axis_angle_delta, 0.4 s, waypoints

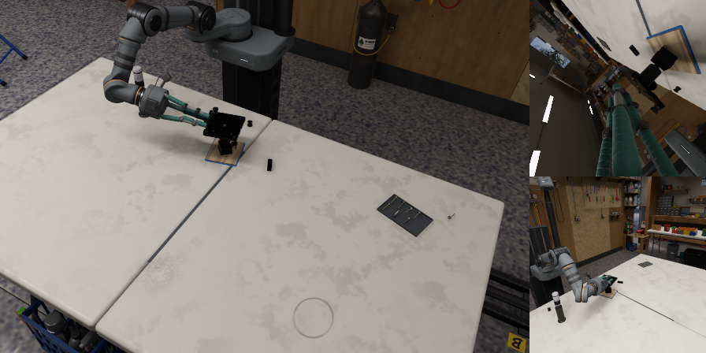R 562 184 171, -26 94 -23, 6 -22 -97, 19. Base. Camera 1535 865 1098, -64 -30 -71, -46 89 4

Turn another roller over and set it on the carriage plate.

position: 0.5 -0.1 -1.6; rotation: 0.96 0.26 -0.02 10.0; gripper: 0.0
base: 0.0 0.0 0.0
